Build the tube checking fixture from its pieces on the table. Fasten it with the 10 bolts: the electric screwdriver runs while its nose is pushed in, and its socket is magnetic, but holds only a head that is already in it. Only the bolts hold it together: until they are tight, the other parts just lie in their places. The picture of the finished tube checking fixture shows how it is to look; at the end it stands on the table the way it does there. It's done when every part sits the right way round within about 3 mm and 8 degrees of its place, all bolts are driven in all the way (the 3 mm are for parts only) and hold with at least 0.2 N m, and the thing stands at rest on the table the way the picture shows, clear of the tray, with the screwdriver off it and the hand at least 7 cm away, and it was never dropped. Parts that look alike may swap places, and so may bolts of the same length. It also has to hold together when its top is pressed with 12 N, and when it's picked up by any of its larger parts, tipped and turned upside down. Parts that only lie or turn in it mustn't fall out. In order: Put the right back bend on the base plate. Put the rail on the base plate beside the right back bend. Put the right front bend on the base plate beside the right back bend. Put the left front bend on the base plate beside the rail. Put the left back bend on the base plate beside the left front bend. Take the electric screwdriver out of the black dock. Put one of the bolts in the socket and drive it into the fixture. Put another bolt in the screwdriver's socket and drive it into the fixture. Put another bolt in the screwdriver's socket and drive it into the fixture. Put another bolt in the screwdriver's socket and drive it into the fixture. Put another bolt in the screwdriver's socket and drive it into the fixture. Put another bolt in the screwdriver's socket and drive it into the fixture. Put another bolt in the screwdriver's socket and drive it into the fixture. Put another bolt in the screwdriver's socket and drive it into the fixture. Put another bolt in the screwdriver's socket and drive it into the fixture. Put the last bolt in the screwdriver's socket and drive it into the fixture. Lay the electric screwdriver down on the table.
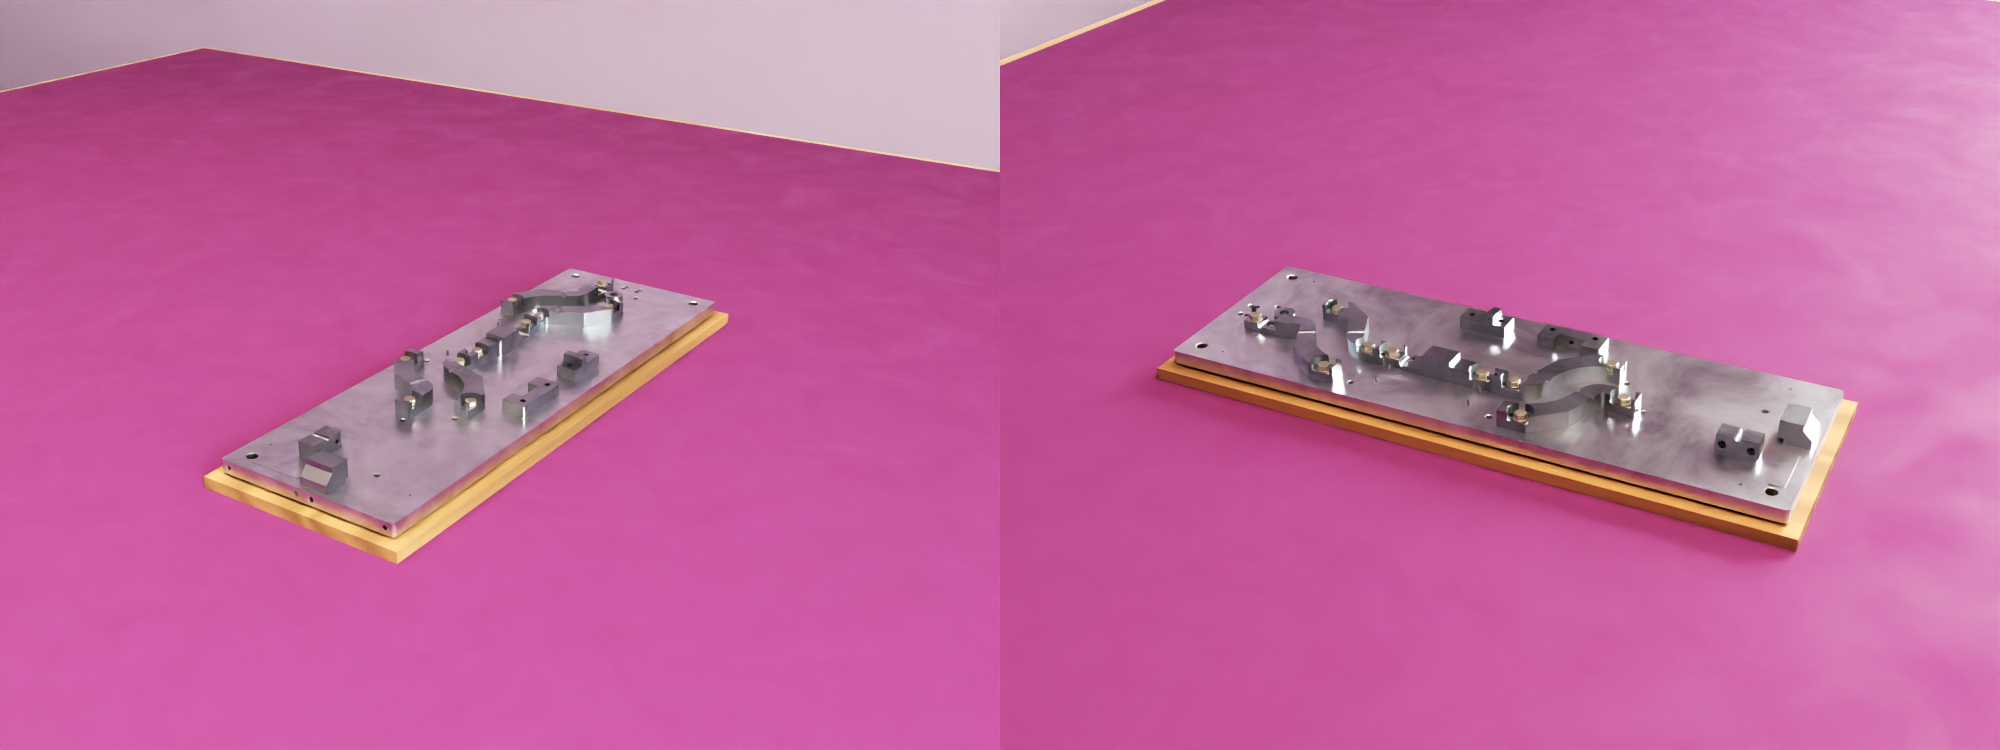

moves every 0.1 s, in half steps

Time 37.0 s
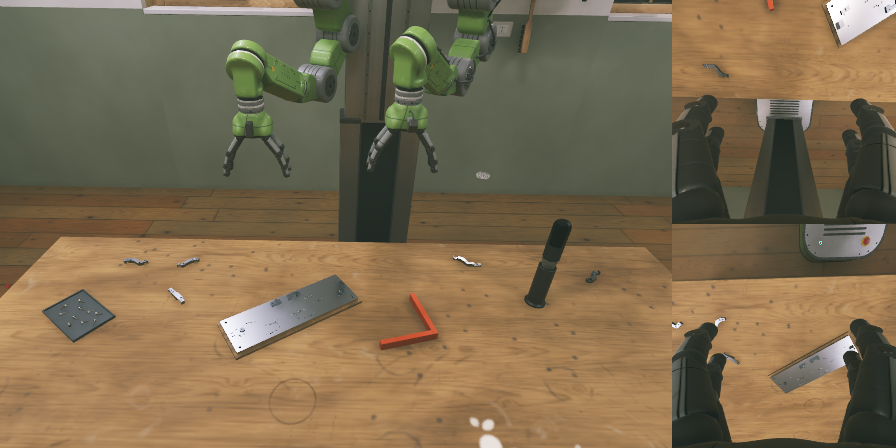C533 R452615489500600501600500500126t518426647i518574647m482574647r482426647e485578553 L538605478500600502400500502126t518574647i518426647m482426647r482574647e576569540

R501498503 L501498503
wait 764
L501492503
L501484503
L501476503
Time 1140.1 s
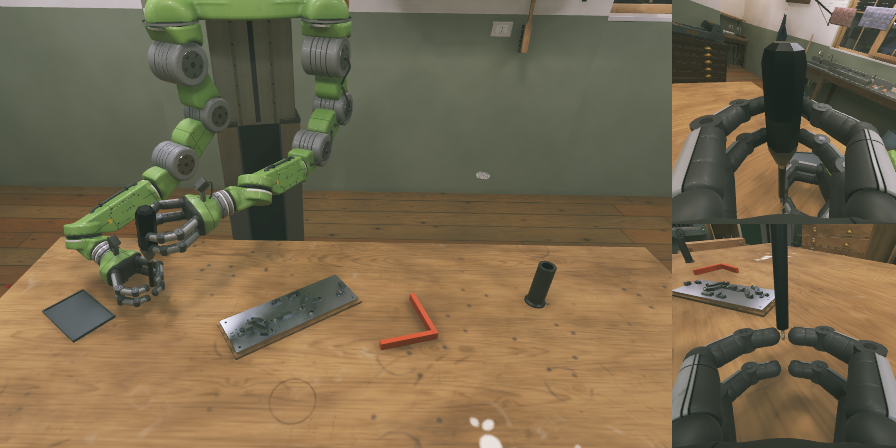C533 R395665427582526448446500416006t518489630i518512630m482512630r482489631e386625523 L406619424425506434434477572027t518520646i518478646m482478645r482521646e482621537

R501502503 Li501543475m501542476r501458476
R501506503 Li501543475m501542476r501458476
R498510504t500499500 Li501543475m501542476r501458476
R498514505 Li501543475m501542476r501458476
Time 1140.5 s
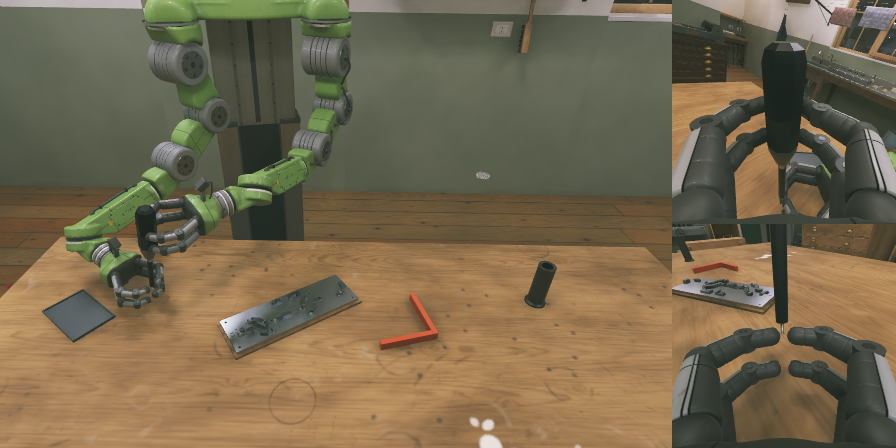C533 R395667427582526448446500416006t518489630i518511631m482512630r482489631e386626523 L406619424426506434434477572027t518520646i518478646m482478645r482521646e482621537

R498518505 Li501543475m501542476r501458476
R498514505 Li501543475m501542476r501458476
Li501543475m501542476r501458476
Li501543475m501542476r501458476
Li501543475m501542476r501458476
Li501543475m501542476r501458476
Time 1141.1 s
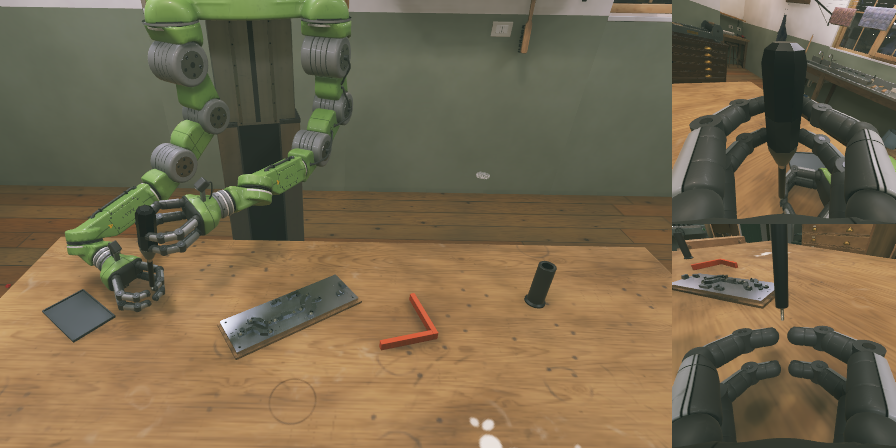C533 R394669427582526448446500416007t518488630i518511631m482512630r482489631e385626523 L406619424426506434434477572027t518520646i518478646m482478645r482521645e482621537

Li501543475m501542476r501458476
Li501543475m501542476r501458476
Li501543475m501542476r501458476
Li501543475m501542476r501458476
Li501543475m501542476r501458476
Li501543475m501542476r501458476
Li501543475m501542476r501458476
Li501543475m501542476r501458476
Li501543475m501542476r501458476
Li501543475m501542476r501458476
Li501543475m501542476r501458476
Li501543475m501542476r501458476
Li501543475m501542476r501458476
Li501543475m501542476r501458476
Li501543475m501542476r501458476
Li501543475m501542476r501458476
Li501543475m501542476r501458476
Li501543475m501542476r501458476
Li501543475m501542476r501458476
Li501543475m501542476r501458476
Li501543475m501542476r501458476
Li501543475m501542476r501458476
Li501543475m501542476r501458476
Li501543475m501542476r501458476
Li501543475m501542476r501458476
Li501543475m501542476r501458476
Li501543475m501542476r501458476
Li501543475m501542476r501458476
Li501543475m501542476r501458476
Li501543475m501542476r501458476
Li501543475m501542476r501458476
Li501543475m501542476r501458476
Li501543475m501542476r501458476
Li501543475m501542476r501458476
Li501543475m501542476r501458476
Li501543475m501542476r501458476
Li501543475m501542476r501458476
Li501543475m501542476r501458476
Li501543475m501542476r501458476
Li501543475m501542476r501458476
Li501543475m501542476r501458476
Li501543475m501542476r501458476
Li501543475m501542476r501458476
Li501543475m501542476r501459476
Li501543475m501542476r501459476
Li501543475m501542476r501458476
Li501543475m501542476r501458476
Li501543475m501542476r501458476
Li501543475m501542476r501459476
Li501543475m501542476r501459476
Li501543475m501542475r501458476
Li501543475m501542475r501458476
Li501543475m501542476r501458476
Li501543475m501542476r501459476
Li501543475m501542476r501459476
Li501543475m501542475r501459476
Li501543475m501542475r501458476
Li501543475m501542475r501458476
Li501543475m501542476r501458476
Li501543475m501542476r501459476
Li501543475m501542476r501459476
Li501543475m501542475r501459476
Li501543475m501542475r501459476
Li501543475m501542475r501458476
Li501543475m501542476r501458476
Li501543475m501542476r501459476
Li501543475m501542475r501459476
Li501543475m501542475r501459476
Li501543475m501542475r501459476
Li501543475m501542476r502458476
Li502543475m501542476r502458476
Li502543475m502542475r502459476
Li502543475m502542475r502459476
Li502543475m502542475r502459476
Li502543475m502542475r502459476
Li502543475m502542475r502459476
L505494504t499471485i502543475m502542475r502459476
L511492505i502543475m502542475r502459476
L524492505498500499500i502543475m502542475r502459476
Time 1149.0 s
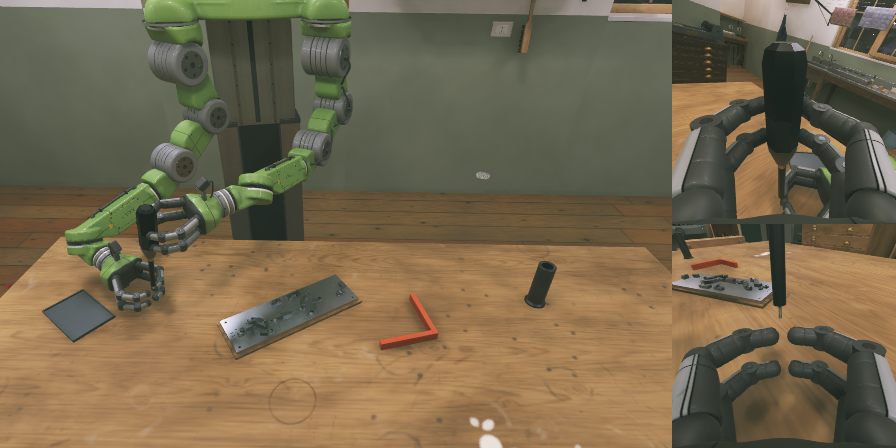C533 R394669427582526448446500416007t518488630i518511631m482512630r482489631e385626523 L407619424426506434434477572027t518521646i518478646m482478645r482521645e482621538

L541494508497502497500i502543475m502542475r502459476
L564494509497502497500i502543475m502542475r502459476
L585498510496502494500i501543475m501542475r502459476
L600500513494502493500i501543475m501542475r501459476
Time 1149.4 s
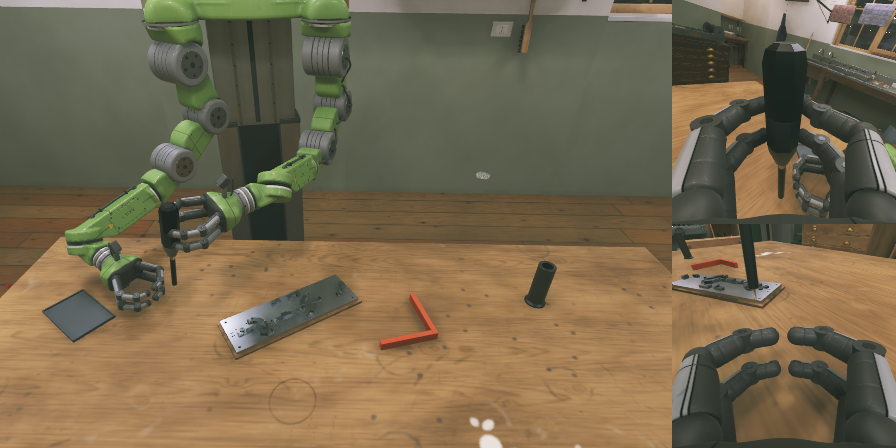C533 R394669427582526448446500416007t518488630i518511631m482512630r482489631e385626523 L420618426425508434434480573027t517521646i518478646m482478645r482521645e487622542

L605502515494504493500i501543475m501542475r501459476
L607506516494504493500i501543475m501542475r501459476
L610508515493502492500i501543475m501542475r501459476
L610510515493502492500i501543475m501542475r501459476
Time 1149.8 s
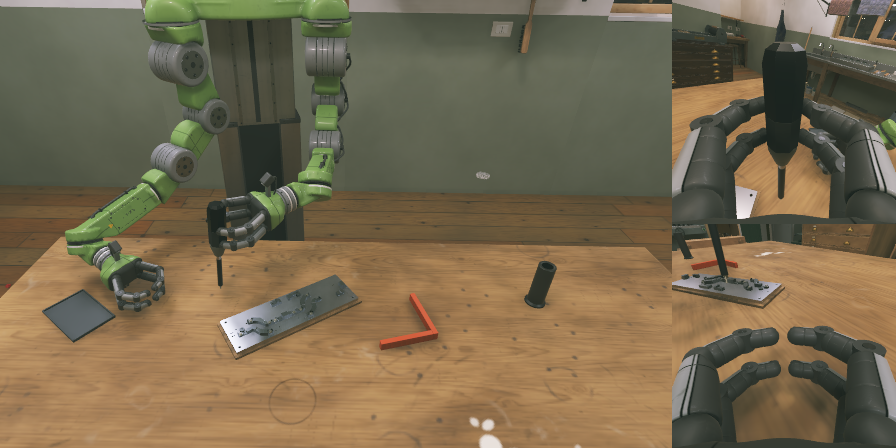C533 R394669428582526448446500416007t518488630i518511631m482512630r482489631e385626523 L443620429424509436435487575027t517521646i518478646m482478645r482521645e492624547

L612510516493504490500i501543475m501542475r501459476
L612506514494504493500i501543475m501542475r501459476
L612506514494504493500i501543475m501542475r501459476
L609506512493504492500i501543475m501542475r501459476
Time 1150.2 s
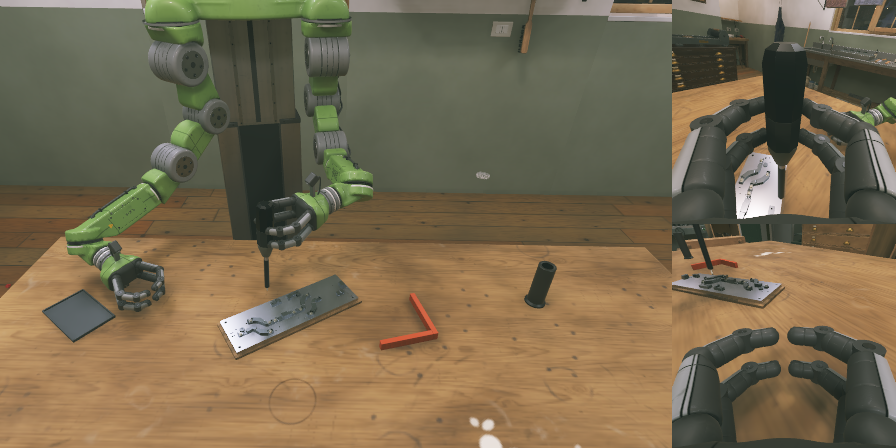C533 R394669428582526448446500416007t518488630i518511631m482512630r482489631e385626523 L466622433423511437436494577027t517521646i518478646m482478645r482521645e496625547

L602508512493504492500i501543475m501542475r501459476
L590512510496502494500i501543475m501542475r501459476
L575516510496502494500i501543475m501542475r501459476
L556520508t501471486i501543475m501542475r501459476
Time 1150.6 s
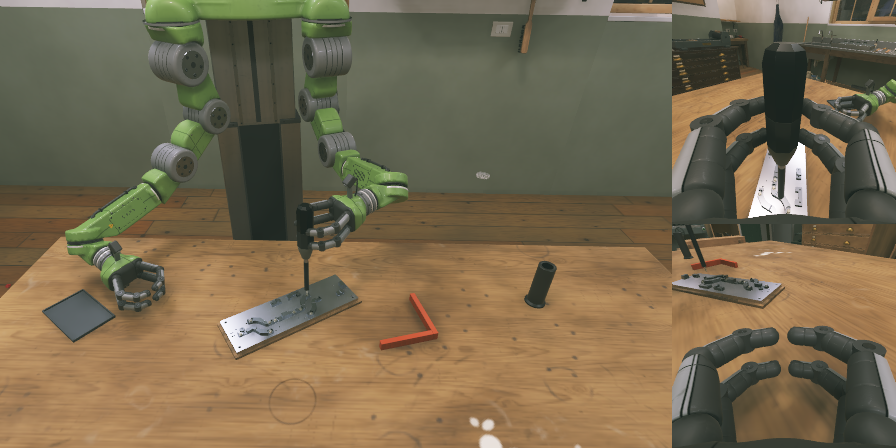C533 R394669428582526448446500416007t518488630i518511631m482512630r482489631e385626523 L486625435422512438438501578026t517521646i518478646m482478645r482521645e501625544

L534520507i501543475m501542475r501459476
L517516506i501543475m501542475r501459476
L505512504i501543475m501542475r501459476
L501506503499500497500i501543475m501542475r501459476
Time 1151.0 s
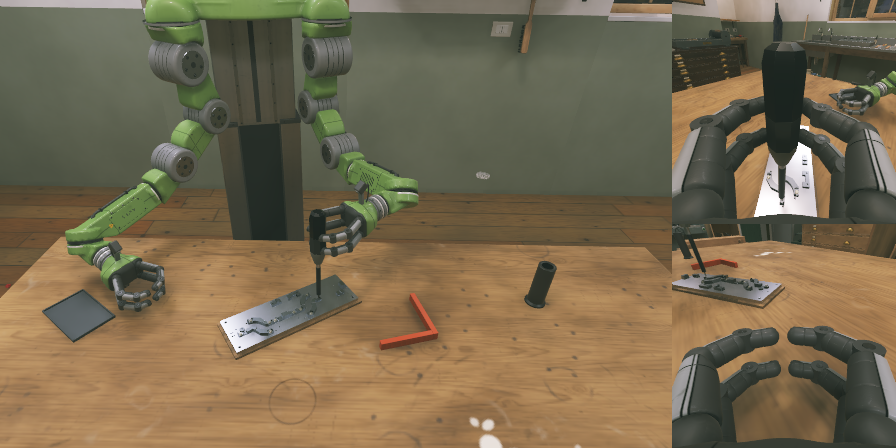C533 R394669428582526448446500416007t518488630i518511631m482512630r482489631e385626523 L490629436422513439438501579026t518521646i518478646m482478645r482521645e502625543

Li501543475m501542475r501459476
Li501543475m501542475r501459476
Li501543475m501542475r501459476
Li501543475m501542475r501459476
Li501543475m501542475r501459476
Li501543475m501542475r501459476
Li501543475m501542475r501459476
Li501543475m501542475r501459476
Li501543475m501542475r501459476
Li501543475m501542475r501459476
Li501543475m501542475r501459476
Li501543475m501542475r501459476
Li501543475m501542475r501459476
Li501543475m501542475r501459476
Li501543475m501542475r501459476
Li501543475m501542475r501459476
Li501543475m501542475r501459476
Li501543475m501542475r501459476
Lm501542475r501459476
Lm501542475r501459476
Lm501542475r501459476
Lm501542475r501459476
Lm501542475r501459476
Lm501542475r501459476
Lm501542475r501459476
Lm501542475r501459476
Lm501542475r501459476
Lm501542475r501459476
Lm501542475r501459476
Lm501542475r501459476
Lm501542475r501459476
Lm501542475r501459476
Lm501542475r501459476
Lm501542475r501459476
Lm501542475r501459476
Lm501542475r501459476
Lm501542475r501459476
Lm501542475r501459476
Lm501542475r501459476
Lm501542475r501459476
Lm501542475r501459476
Lm501542475r501459476
Lm501542475r501459476
Lm501542475r501459476
Lm501542475r501459476
Lm501542475r501459476
Lm501542475r501459476
Lm501542475r501459476
Lm501542475r501459476
Lm501542475r501459476
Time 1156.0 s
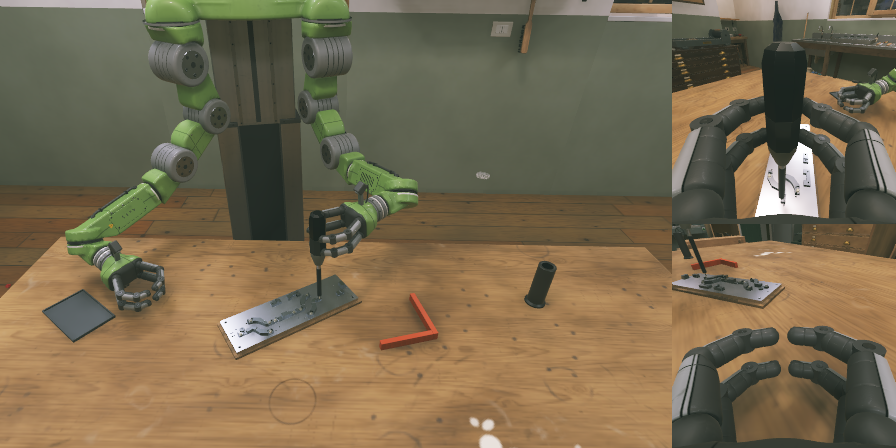C533 R394669428582526448446500416007t518488630i518511631m482512630r482489631e385626523 L490630436422513439438502579026t518521646i518478646m482478645r482521645e502625543

Lm501542475r501459476
Lm501542475r501459476
Lm501542475r501459476
Lm501542475r501459476
Lm501542475r501459476
Lm501542475r501459476
Lm501542475r501459476
Lm501542475r501459476
Lm501542475r501459476
Lm501542475r501459476
Lm501542475r501459476
Lm501542475r501459476
Lm501542475r501459476
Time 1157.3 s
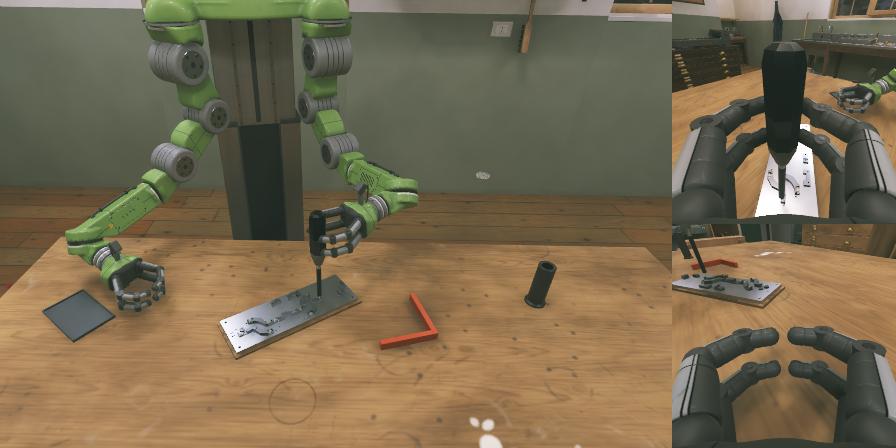C533 R394669428582526448446500416007t518488630i518511631m482512630r482489631e385626523 L490630436422513439438502579026t518521646i518478646m482478645r482521645e502625543

Lm501542475r501459476
Lm501542475r501459476
Lm501542475r501459476
Lm501542475r501459476
Lm501542475r501459476
Lm501542475r501459476
Lm501542475r501459476
Lm501542475r501459476
Lm501542475r501459476
Lm501542475r501459476
Lm501542475r501459476
Lm501542475r501459476
Lm501542475r501459476
L497496503m501542475r501459476
L494496504m501542475r501459476
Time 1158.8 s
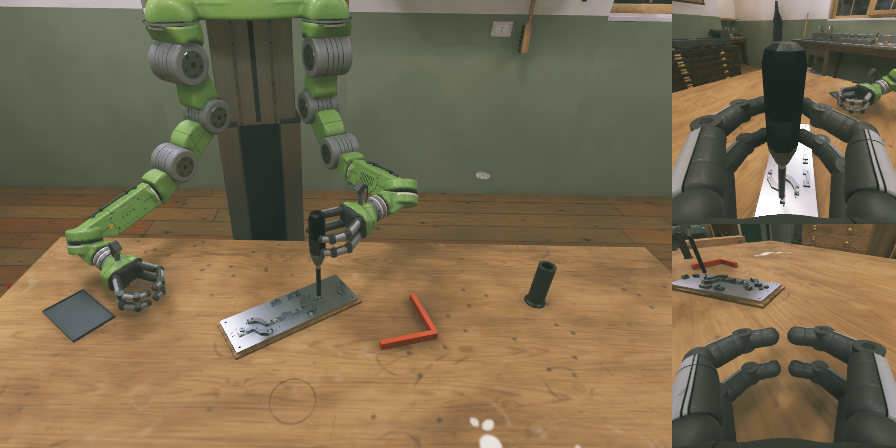C533 R394669428582526448446500416007t518488630i518511631m482512630r482489631e385626523 L490630436422513439438502579026t518521646i518478646m482478645r482521645e502625543

L494496504m501542475r501459476
Lm501542475r501459476
Lm501542475r501459476
Lm501542475r501459476
Lm501542475r501459476
Lr501459476
Lr501459476
Lr501459476
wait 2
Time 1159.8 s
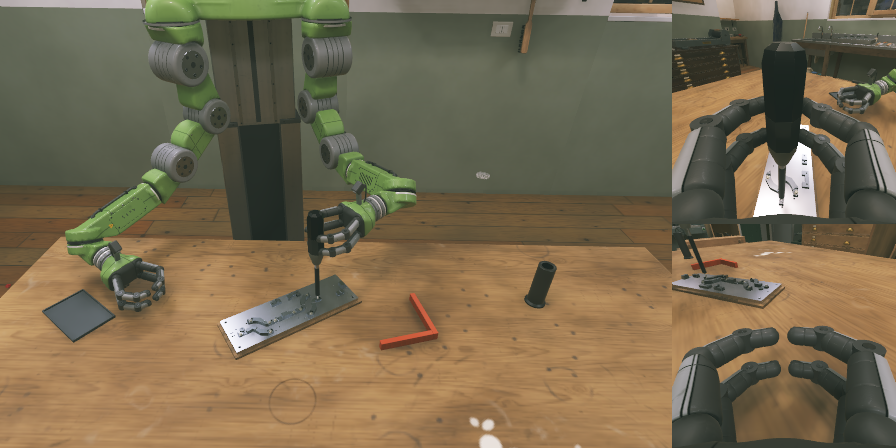C533 R394669428582526448446500416007t518488630i518511631m482512630r482489631e385626523 L489630436422513439438502579026t518521646i518478646m482478645r482521645e502625543

hold
hold
hold
hold
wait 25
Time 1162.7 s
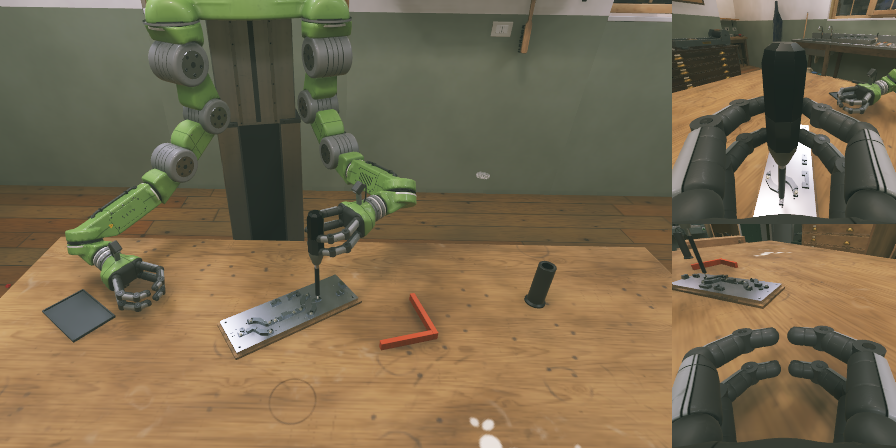C533 R394669428582526448446500416007t518488630i518511631m482512630r482489631e385626523 L489630436422513439438502579026t518521646i518478646m482478645r482521645e502625543

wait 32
Lr500459477
hold
hold
hold
hold
L501498503
L501500503
L501504503
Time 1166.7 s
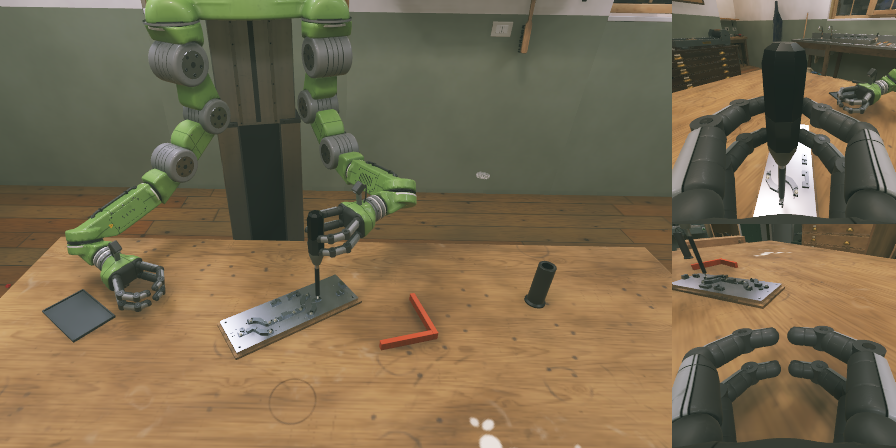C533 R394669428582526448446500416007t518488630i518511631m482512630r482489631e385626523 L489630436422513439438502579026t518521646i518478646m482478645r482521646e502625543

L502508501
L502508501
L501506503
L500506504i500543474
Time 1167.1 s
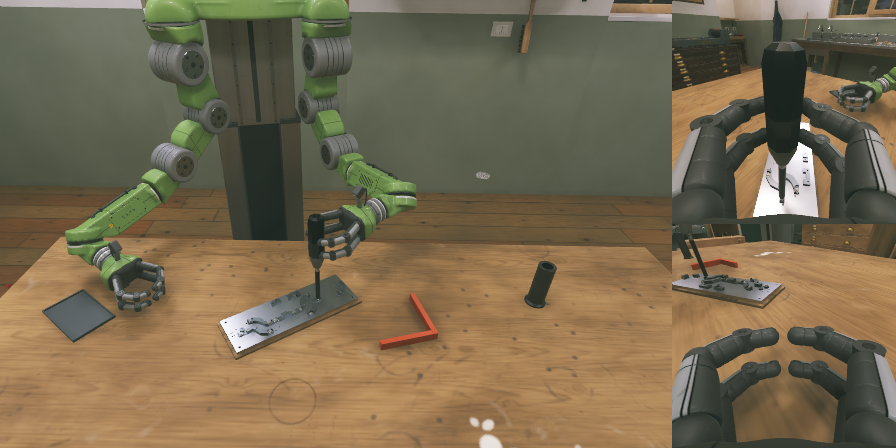C533 R394669428582526448446500416007t518488630i518511631m482512630r482489631e385626523 L490632436422513439438502579026t518521646i518478646m482479645r482521646e502626543

hold
L499502502
hold
hold
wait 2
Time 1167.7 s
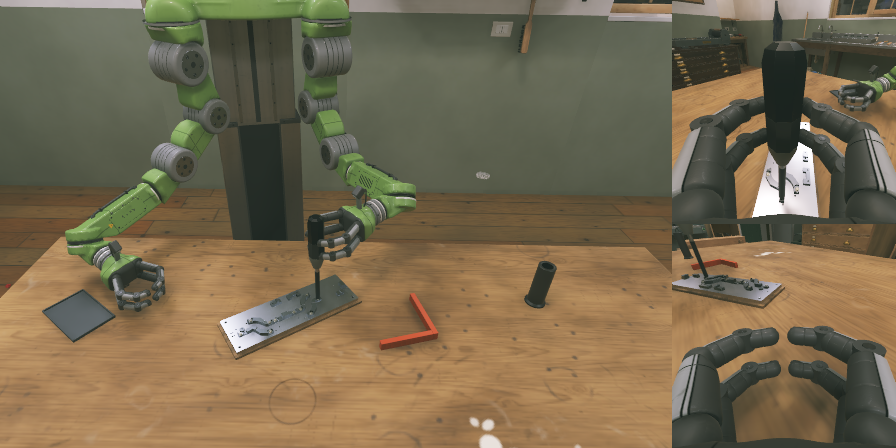C533 R394669428582526448446500416007t518488630i518511631m482512630r482489631e385626523 L490632436422513439438502579026t518521646i518478646m482479645r482521646e502626543

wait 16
Li500543475
hold
hold
L501504503
L501508503
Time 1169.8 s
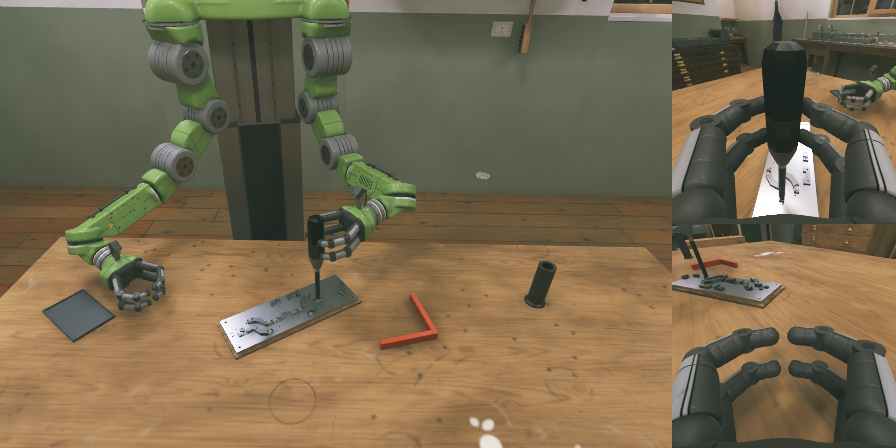C533 R394669428582526448446500416007t518488630i518511631m482512630r482489631e385626523 L490633436422513439438502579026t518521646i518478646m482479645r482521646e502626543

L498508504
L498510504
L501512503
L501510503
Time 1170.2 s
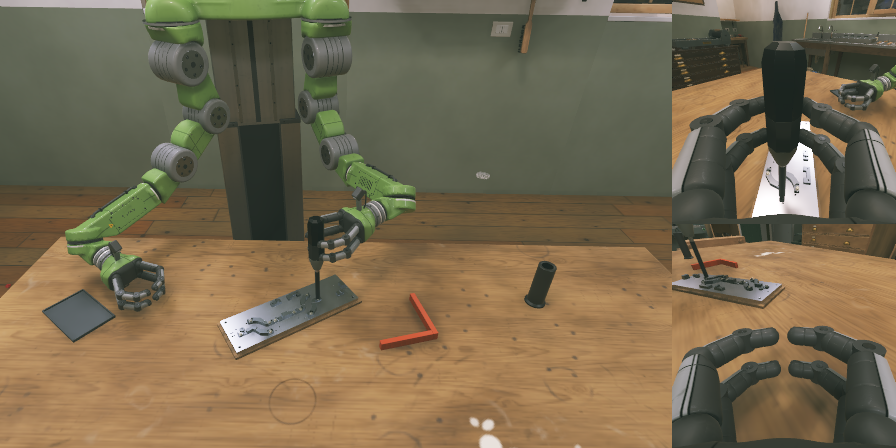C533 R394669428582526448446500416007t518488630i518511631m482512630r482489631e385626523 L490633436422513438438503579026t518521646i518478646m482479645r482521646e502626543

L501510503
L499510502
hold
hold
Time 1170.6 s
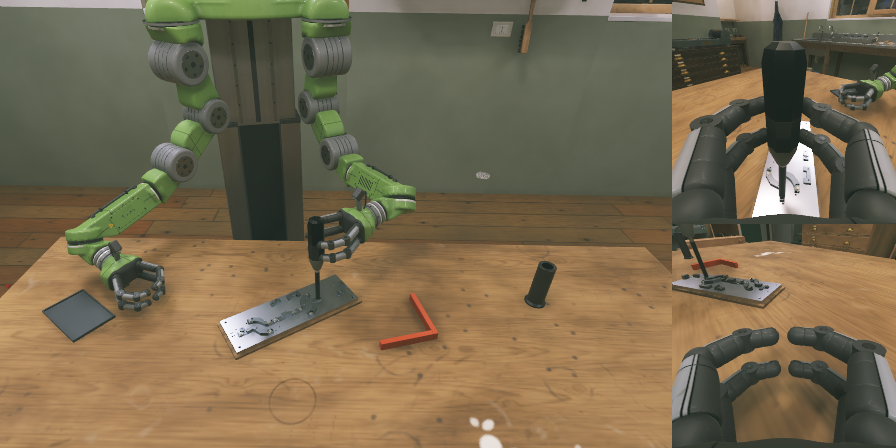C533 R394669428582526448446500416007t518488630i518511631m482512630r482489631e385626523 L490634436422513438438502579026t518521646i518478646m482479645r482521645e502626543

hold
hold
L499510502
hold
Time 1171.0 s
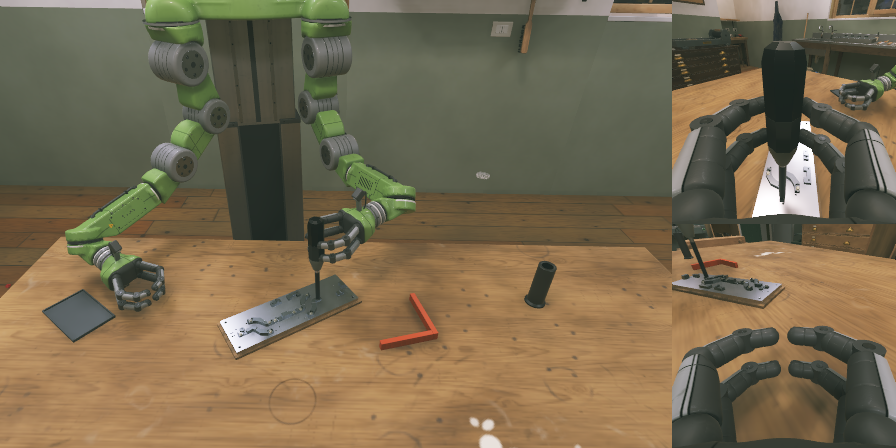C533 R394669428582526448446500416007t518488630i518511631m482512630r482489631e385626523 L490634436422513438438502579026t518521646i518478646m482479645r482521645e502626543

hold
L500510504
hold
hold
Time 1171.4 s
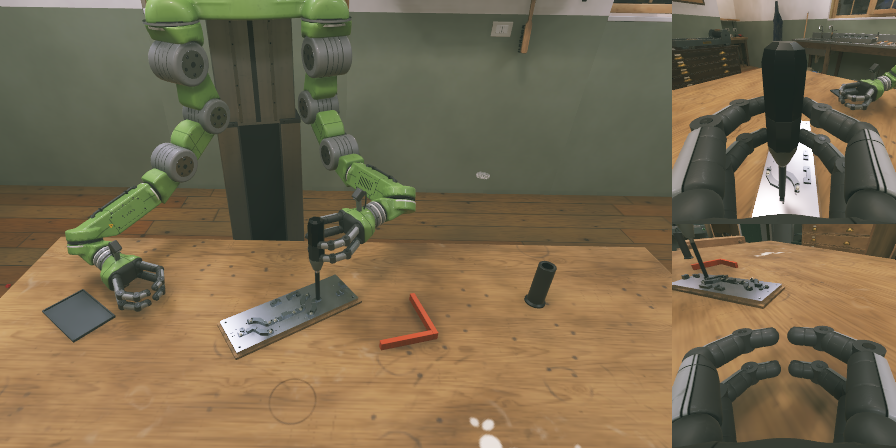C533 R394669428582526448446500416007t518488630i518511631m482512630r482489631e385626523 L490634436422513438438502579026t518521646i518478646m482479645r482521646e502626543

L499510502
hold
hold
hold
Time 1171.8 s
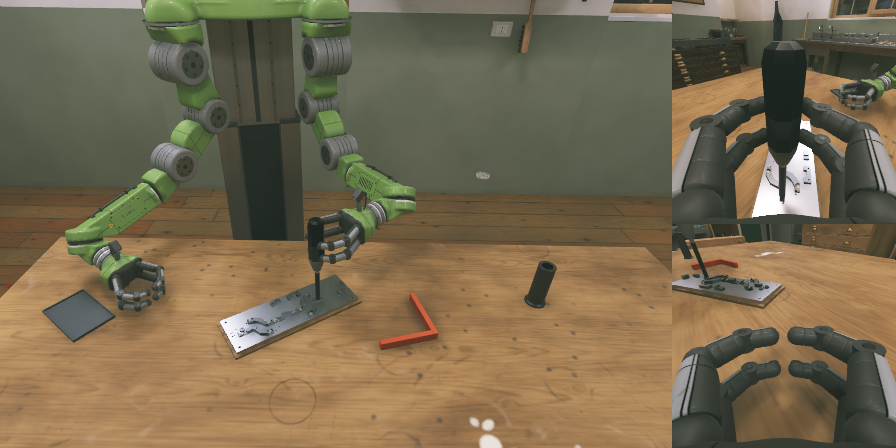C533 R394669428582526448446500416007t518488630i518511631m482512630r482489631e385626523 L490634436422513438438502579026t518521646i518478646m482479645r482521645e502626543

L500510504
hold
hold
L499510502
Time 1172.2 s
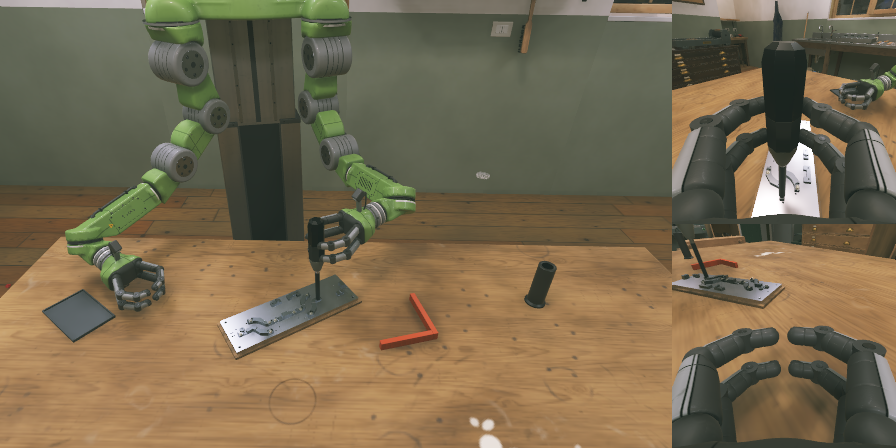C533 R394669428582526448446500416007t518488630i518511631m482512630r482489631e385626523 L490634436422513438438502579026t518521646i518478646m482479645r482521646e502626543

hold
hold
Lm501542476
hold
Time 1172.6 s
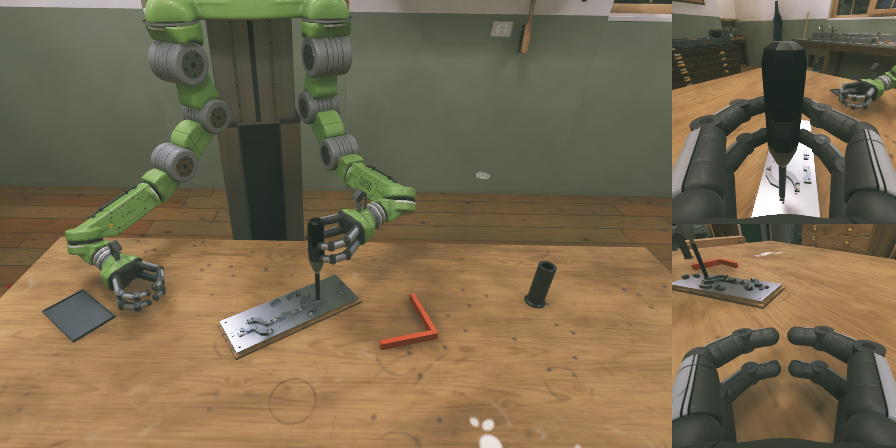C533 R394669428582526448446500416007t518488630i518511631m482512630r482489631e385626523 L490634436422513438438502579026t518521646i518478646m482479645r482521645e502626543

hold
hold
hold
Lt500469484i501541477m501539479r501456474
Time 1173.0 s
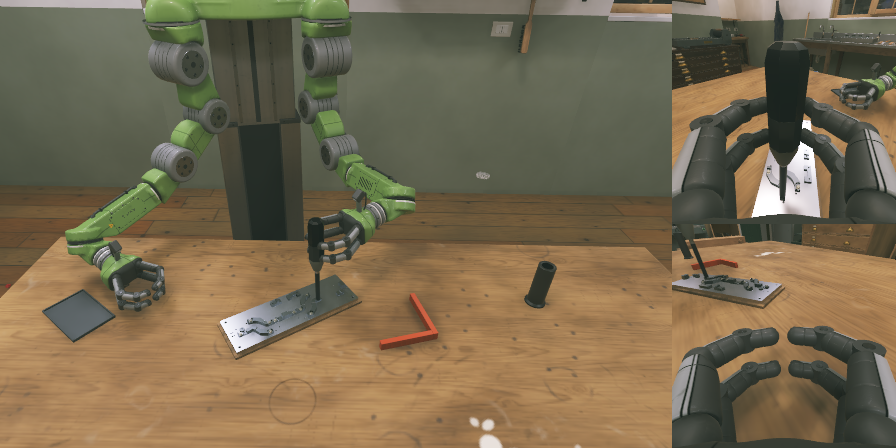C533 R394669428582526448446500416007t518488630i518511631m482512630r482489631e385626523 L490634436423513438438502578026t519522646i518480645m482480644r482522647e502627543

Lm501539479r501456474
Lr501456474
Li501541477m501540478
Lr501457475
Lr501457475
Lr501457475
Lr501457475
Lm501540478r501457475
Lm501540478
Lm501540478
Li501542477m501540478
Li501542477m501540478
Li501542477m501540478
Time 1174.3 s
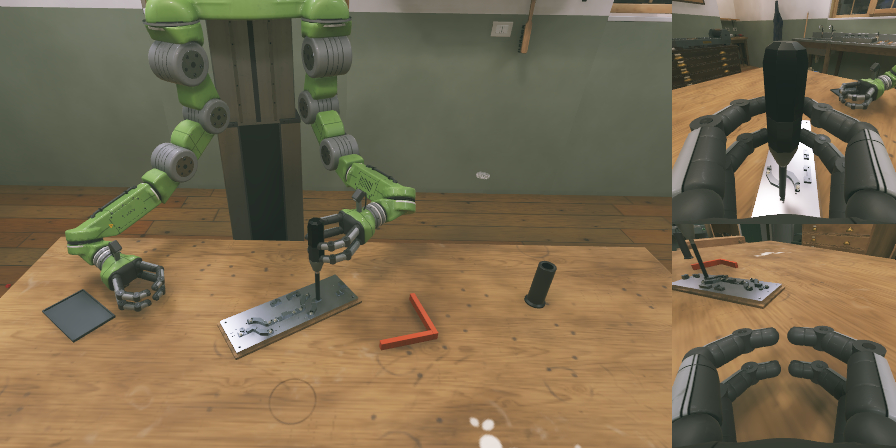C533 R394669428582526448446500416007t518488630i518511631m482512630r482489631e385626523 L490634436422513438438502578027t519521646i518479645m482479645r482522646e502626543

Li501542476r501457474
L499502502i501542476m501540477r501457474
L499498502i501542476m501540477r501457474
L499492502i501542476m501540478r501457475
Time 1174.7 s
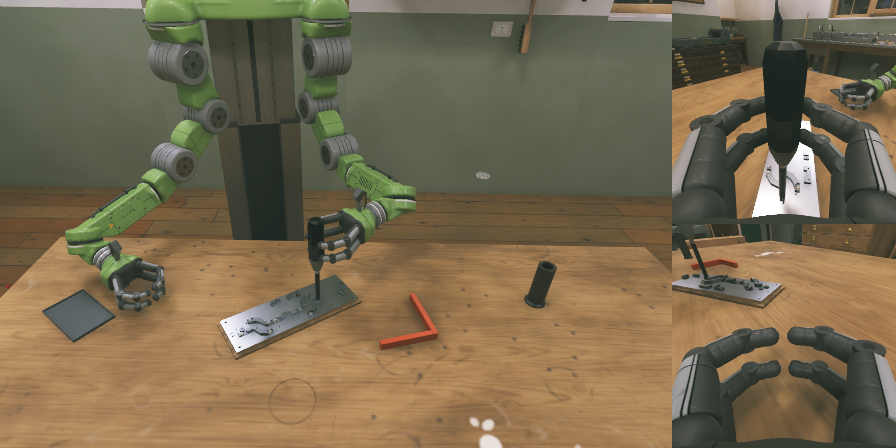C533 R394669428582526448446500416007t518488630i518511631m482512630r482489631e385626523 L490634436422513438438502579026t519521646i518479645m482479645r482521646e502626543

L498486504m501540478r501457475e500488500
Re500506500 L498480504m501540478r501457475
L499466502i501542476m501541477r501457474e501490498
L500462504i501542476m501541477r501457474
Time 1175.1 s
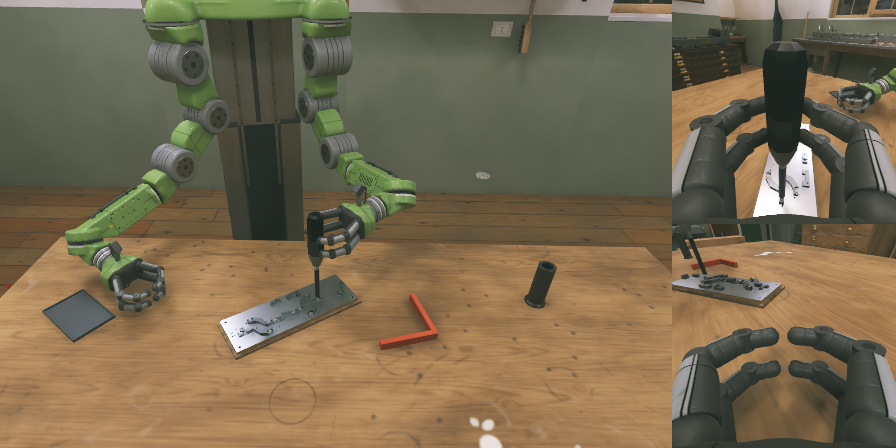C533 R395669427582526448446500416007t518488630i518511631m482512630r482489631e385627523 L489629436422513439438502579026t518521646i518479645m482479645r482521646e502625543

L501462503i501542476m501541477r501457474
L501474503i501542476m501541477r501457474
L502480501i501542476m501541477r501457474
Li501542476m501541477r501457474
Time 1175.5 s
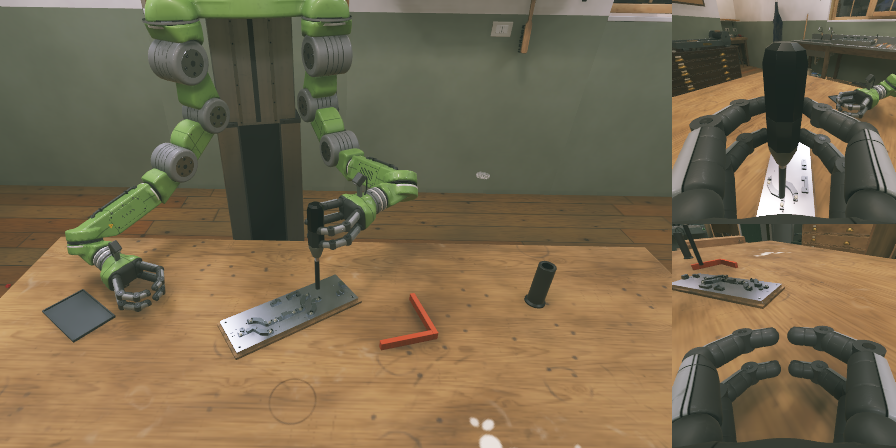C533 R394669428582526448446500416007t518488630i518511631m482512630r482489631e385626523 L490624436422513439438502579026t518521646i518479645m482479645r482521646e502623543

Li501542476m501541477r501457474
Li501542476m501541477r501457474
Li501542476m501541477r501457474
Li501542476m501541477r501457474
Li501542476m501541477r501457474
Li501542476m501541477r501457474
Li501542476m501541477r501457474
Li501542476m501541477r501457474
Li501542476m501541477r501457474
Li501542476m501541477r501457474
Li501542476m501541477r501457474
Li501542476m501541477r501457474
Li501542476m501541477r501457474
Li501542477m501541478r501457474
Li501542477m501541478r501457474
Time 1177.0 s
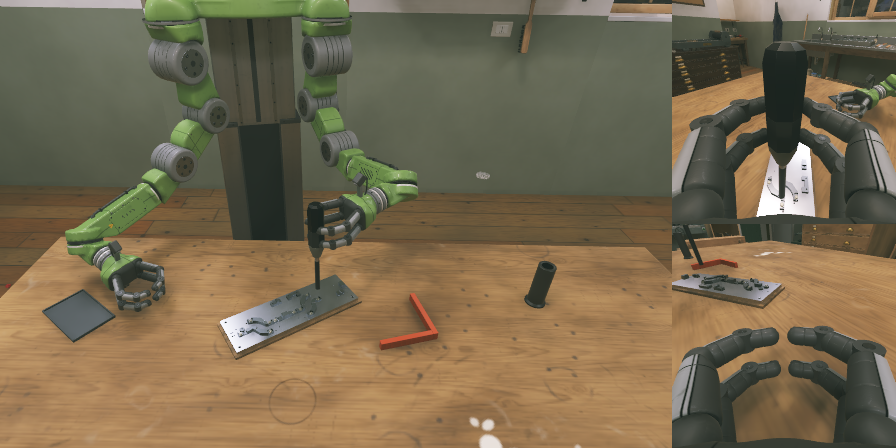C533 R394669428582526448446500416007t518488630i518511631m482512630r482489631e385626523 L490625436422513439438502579027t518521646i518478646m482479645r482521646e502623543

Li501542477m501541478r501457474
Li501543476m501541477r501458475
Li501543475m501542476r501458474
Li501543475m501542476r501458474
Li501543475m501542476r501458474
Li501543475m501542476r501458475
Li501543475m501542476r501458475
Li501543475m501542476r501458475
Li501543475m501542476r501458475
Li501543475m501542476r501458475
Li501543475m501542476r501458475
Li501543475m501542476r501458475
Li501543475m501542476r501458475
Li501543475m501542476r501458475
Li501543475m501542476r501458475
Li501543475m501542476r501458475
Li501543475m501542476r501458475
Li501543475m501542476r501458475
Li501543475m501542476r501458475
Li501543475m501542476r501458475
Li501543475m501542476r501458475
Li501543475m501542476r501458475
Li501543475m501542476r501458475
Li501543475m501542476r501458475
Li501543475m501542476r501458475
Li501543475m501542476r501458475
Li501543475m501542476r501458475
Li501543475m501542476r501458475
Li501543475m501542476r501458475
Li501543475m501542476r501458475
Li501543475m501542476r501458475
Li501543475m501542476r501458475
Li501543475m501542476r501458475
Li501543475m501542476r501458475
Li501543475m501542476r501458475
Lt500471486i501543475m501542476r501458475
Li501543475m501542476r501458475
Li501543475m501542476r501458475
Li501543475m501542476r501458475
Li501543475m501542476r501458475
Li501543475m501542476r501458475
Li501543475m501542476r501458475
Li501543475m501542476r501458475
Li501543475m501542475r501458475
Li501543475m501542475r501458475
Li501543475m501542475r501458475
Li501543475m501542476r501458475
Li501543475m501542476r501458475
Li501543475m501542475r501458475
Li501543475m501542475r501458475
Li501543475m501542475r501458475
Li501543475m501542475r501458475
Li501543475m501542475r501458475
Li501543475m501542475r501458475
Li501543475m501542475r501458475
Li501543475m501542475r501458475
Li501543475m501542475r501458475
Li501543475m501542475r501458475
Li501543475m501542475r501458475
Li501543475m501542475r501458475
Li501543475m501542475r501458475
Li501543475m501542475r501458475
Li501543475m501542475r501458475
Li501543475m501542475r501458475
Li501543475m501542475r501458475
Li501543475m501542475r501458475
Li501543475m501542475r501458475
Li501543475m501542476r501458476
Li501543475m501542476r501458476
Li501543475m501542475r501458475
Li501543475m501542475r501458475
Li501543475m501542475r501458475
Li501543475m501542476r501458476
Li501543475m501542476r501458476
Li501543475m501542476r501458476
Li501543475m501542476r501458476
Li501543475m501542476r501458476
Li501543475m501542476r501458476
Li501543475m501542476r501458476
Li501543475m501542476r501458476
Li501543475m501542476r501458476
Li501543475m501542476r501458476
Li501543475m501542476r501458476
Li501543475m501542476r501458476
Li501543475m501542476r501458476
Li501543475m501542476r501458476
Li501543475m501542476r501458476
Li501543475m501542476r501458476
Li501543475m501542476r501458476
Li501543475m501542476r501458476
Li501543475m501542476r501458476
Li501543475m501542476r501458476
Li501543475m501542476r501458476
Li501543475m501542476r501458476
Li501543475m501542476r501458476
L498494504501500498500i501543475m501542476r501458476
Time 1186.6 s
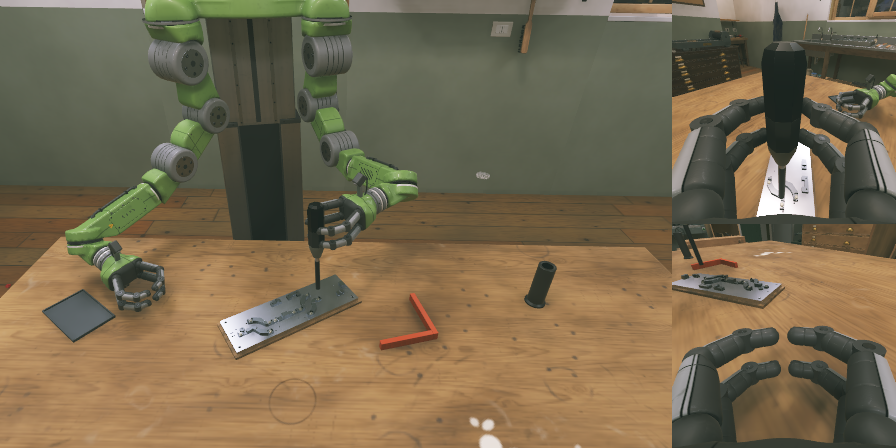C533 R394669428582526448446500416007t518488630i518511631m482512630r482489631e385626523 L490625436422513439438502579027t518520646i518478646m482478646r482521645e502623543

L498490504i501543475m501542475r501458476
L496490505502500495500i501543475m501542475r501458476
L494494508502500490500i501543475m501542476r501458476
L491494511505502485500i501543475m501542476r501458476
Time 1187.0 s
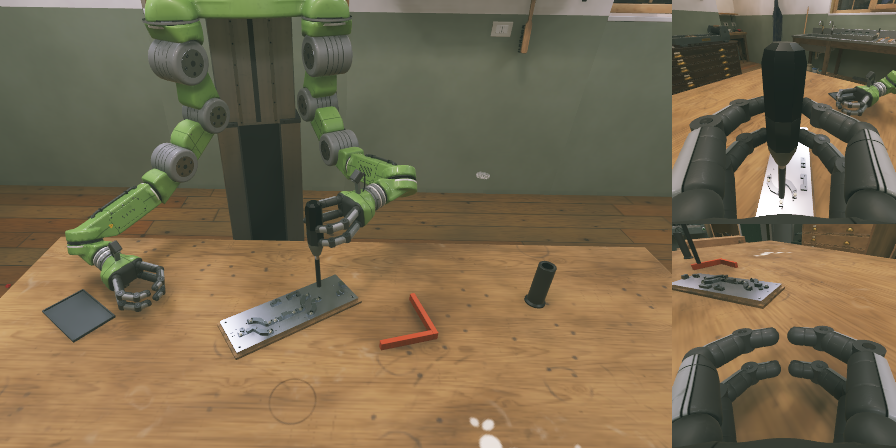C533 R394669428582526448446500416007t518488630i518511631m482512630r482489631e385626523 L489624437423518439438503579027t518520646i518478646m482478645r482521645e501622543

L485498513507502479500i501543475m501542475r501458476
L480500515510502474500i501543475m501542475r501458476
L478506519511502470500i501543475m501542475r501458476
L476508520512502468500i501543475m501542475r501458476
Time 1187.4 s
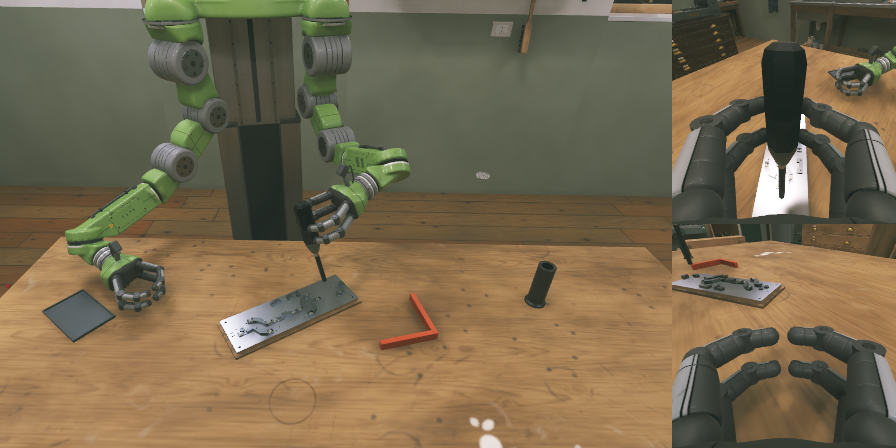C533 R394669428582526448446500416007t518488630i518511631m482512630r482489631e385626523 L485625439427537442441508580027t518520646i518478646m482478645r482521645e499620545

L474510519513504466500i501543475m501542475r501458476
L474512519514506465500i501543475m501542475r501458476
L476514520516506465500i501543475m501542475r501458476
L476514520515504467500i501543475m501542475r501458476
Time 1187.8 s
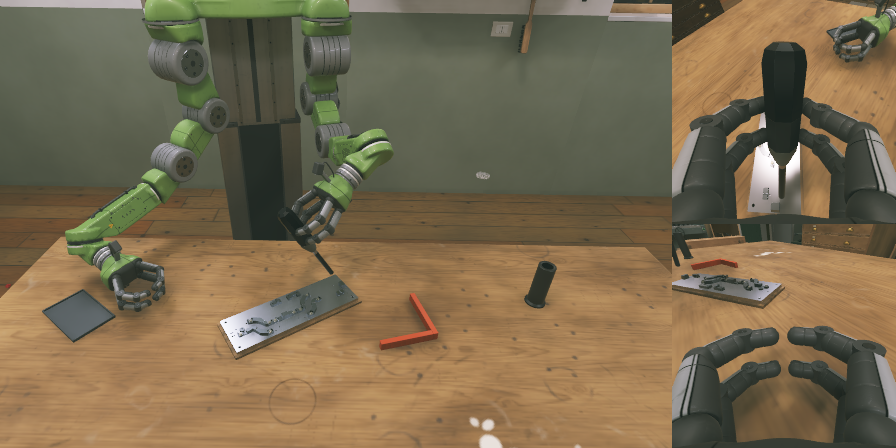C533 R394669428582526448446500416007t518488630i518511631m482512630r482489631e385626523 L479629443438560450446514583027t518520646i518478646m482478645r482521645e497618545

L476514520515506467500i501543475m501542475r501458476
L474514519516508465500i501543475m501542475r501458476
L472512518516508465500i501543475m501542475r501458476
L473512521517508468500i501543475m501542475r501458476
